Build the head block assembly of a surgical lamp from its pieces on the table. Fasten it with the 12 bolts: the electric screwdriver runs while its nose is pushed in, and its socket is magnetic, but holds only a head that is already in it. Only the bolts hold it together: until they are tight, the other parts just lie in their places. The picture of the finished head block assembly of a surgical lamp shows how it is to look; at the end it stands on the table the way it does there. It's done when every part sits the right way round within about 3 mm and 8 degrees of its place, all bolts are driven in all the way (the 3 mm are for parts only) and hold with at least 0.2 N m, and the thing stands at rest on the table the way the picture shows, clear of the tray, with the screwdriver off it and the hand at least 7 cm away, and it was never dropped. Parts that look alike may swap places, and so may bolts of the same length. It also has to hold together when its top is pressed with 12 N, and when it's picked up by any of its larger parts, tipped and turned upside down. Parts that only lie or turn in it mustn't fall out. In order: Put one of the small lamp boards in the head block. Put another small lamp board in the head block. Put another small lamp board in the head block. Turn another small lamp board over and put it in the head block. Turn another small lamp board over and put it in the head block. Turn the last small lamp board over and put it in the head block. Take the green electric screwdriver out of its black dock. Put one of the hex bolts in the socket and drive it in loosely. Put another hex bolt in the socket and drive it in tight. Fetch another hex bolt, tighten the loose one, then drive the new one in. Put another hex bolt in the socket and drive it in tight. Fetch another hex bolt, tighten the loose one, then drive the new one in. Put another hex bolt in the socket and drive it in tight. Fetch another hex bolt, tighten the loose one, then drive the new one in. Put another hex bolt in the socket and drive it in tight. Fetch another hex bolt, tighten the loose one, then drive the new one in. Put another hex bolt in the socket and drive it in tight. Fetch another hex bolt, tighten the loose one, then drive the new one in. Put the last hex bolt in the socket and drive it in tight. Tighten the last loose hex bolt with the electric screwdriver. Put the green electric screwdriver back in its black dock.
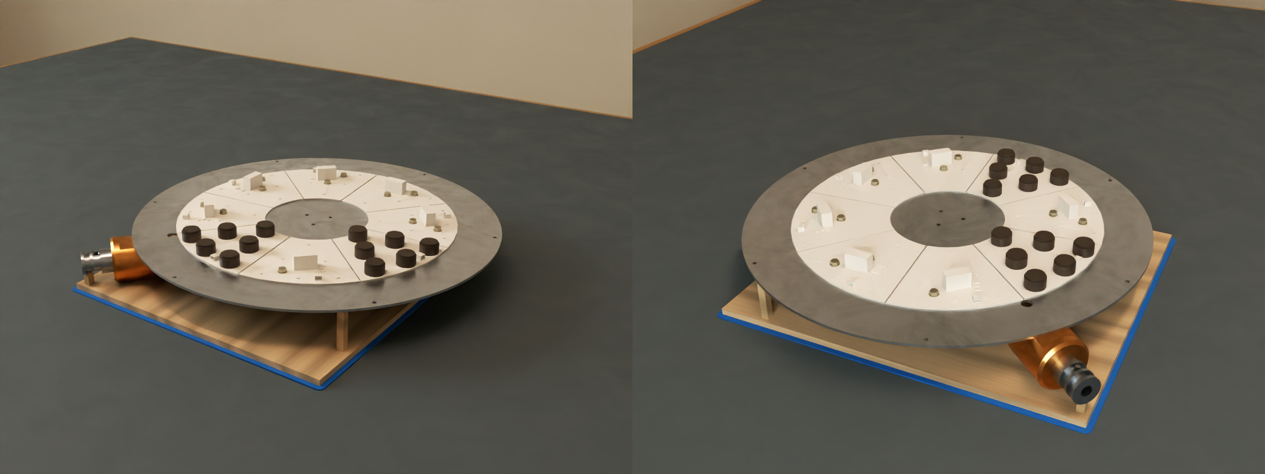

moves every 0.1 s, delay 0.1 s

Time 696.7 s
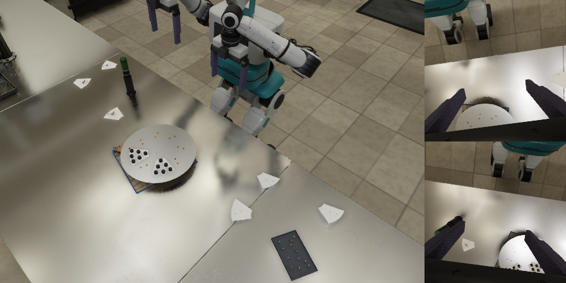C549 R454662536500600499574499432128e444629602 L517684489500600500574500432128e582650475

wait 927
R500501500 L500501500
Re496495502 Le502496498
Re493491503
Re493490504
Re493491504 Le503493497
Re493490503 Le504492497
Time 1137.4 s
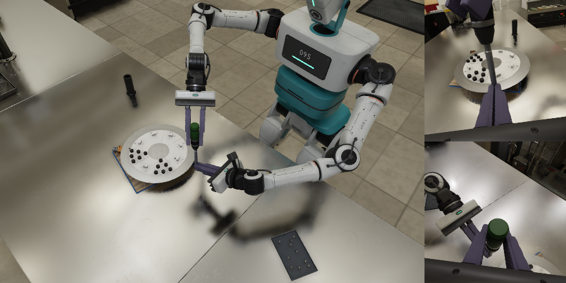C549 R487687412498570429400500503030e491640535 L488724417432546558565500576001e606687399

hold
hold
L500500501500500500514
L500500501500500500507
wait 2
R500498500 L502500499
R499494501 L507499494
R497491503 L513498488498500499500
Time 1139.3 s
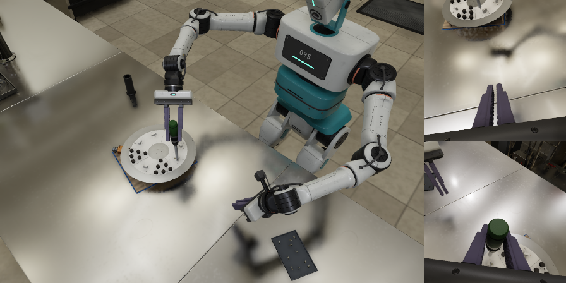C549 R468701427500571429400500500030e488651547 L525731379460583539574505567007e619673388

R500508500 L539507459487504488500
L540507459487504488500
L540507460487504489500
R501499500 L539507459487504489500
L539506458487504488500
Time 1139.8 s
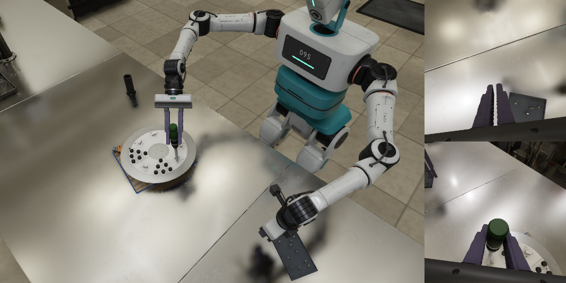C549 R468704427500571429400500500030e488653547 L547736355481596519580504560007e622667385

L538505460488504488500
L536507462488504489500
L532509465489503491500
L524512474492502493500
L515516484495501495500
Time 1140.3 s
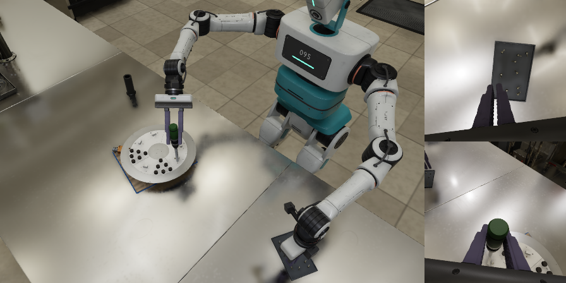C549 R468704426500571429400500500030e488653547 L567740334501600498584500554007e623664385

L506518493
L501517498
L500511499
L500503500
hold
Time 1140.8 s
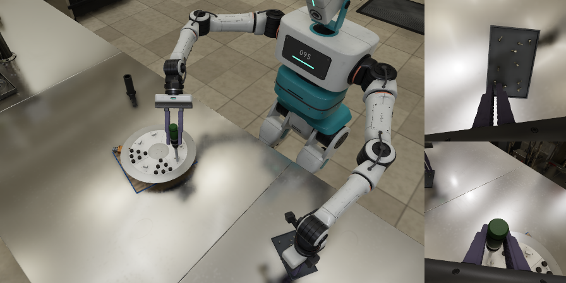C549 R468704426500571429400500500030e488653547 L569747331504600495584499554007e620667386

hold
hold
hold
hold
hold
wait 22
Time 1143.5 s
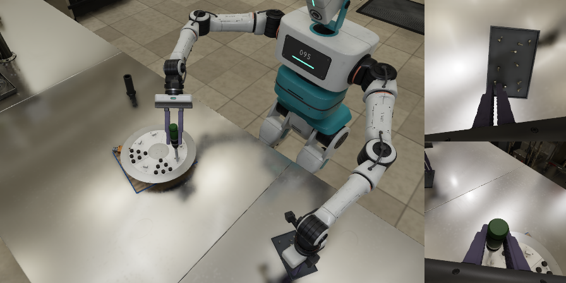C549 R468704426500571429400500500030e488653547 L569747331504600495584499554007e621667386

hold
hold
hold
hold
hold
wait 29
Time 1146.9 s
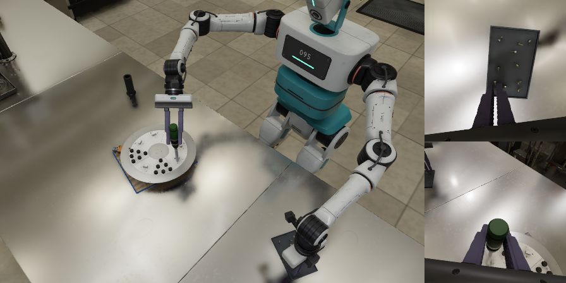C549 R468704426500571429400500500030e488653547 L569747331504600495584499554007e621667386

hold
hold
hold
hold
hold
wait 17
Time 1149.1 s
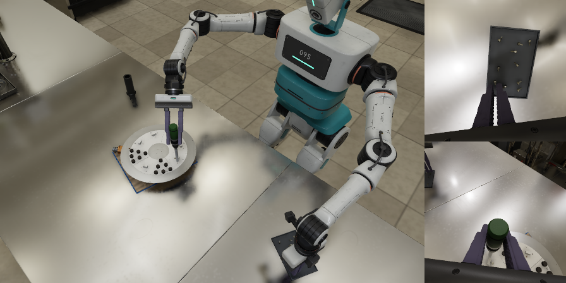C549 R468704426500571429400500500030e488653547 L569747331504600495584499554007e621667386

hold
hold
hold
hold
hold
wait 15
